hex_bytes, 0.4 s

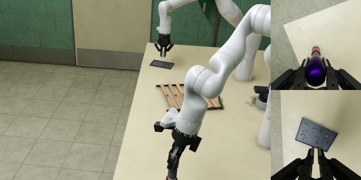R 205 794 1953, 0 100 0, 100 0 4, 10. L 145 696 800, -17 98 9, 45 -1 89, 36. Camera 884, 1 48 88, 100 -3 0

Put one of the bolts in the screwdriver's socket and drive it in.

8D189A8657F27F846DE23800800800800800800FFF
